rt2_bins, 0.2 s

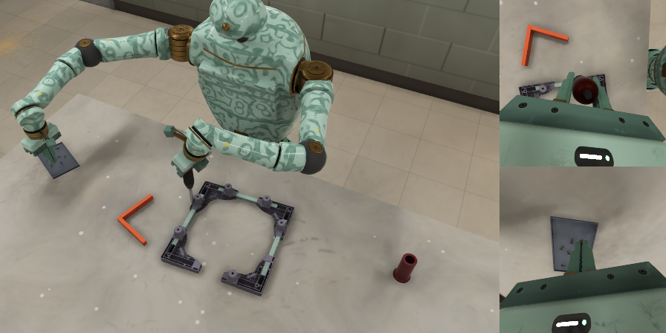R 597 -495 54, 0 0 -100, 100 -6 0, 2. L 527 8 183, -11 -41 -90, -97 26 0, 32. Base. Camera 1201 548 1134, -60 -30 -74, -44 90 0

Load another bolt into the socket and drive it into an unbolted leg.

0 128 128 128 128 128 128 255 127 129 126 128 128 128 205 128 128 128
